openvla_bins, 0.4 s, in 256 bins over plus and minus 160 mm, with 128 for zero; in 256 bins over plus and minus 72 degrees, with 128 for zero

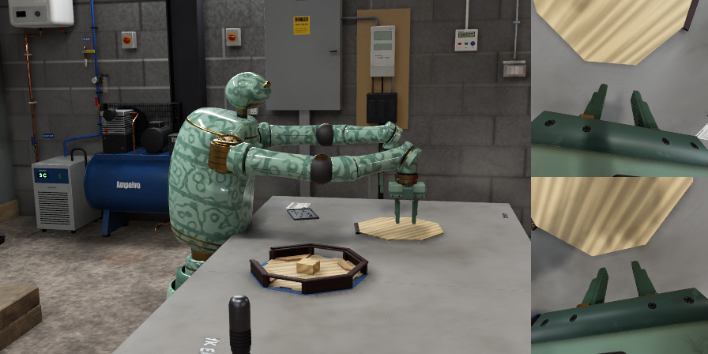R 453 137 2044, 1 98 20, 100 1 -9, 41. L 460 47 2357, 1 98 19, -97 -3 23, 40. Base. Camera 1373, -2 -98 -19

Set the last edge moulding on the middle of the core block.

128 131 129 128 128 128 94 143 151 121 127 115 126 94 128 128 128
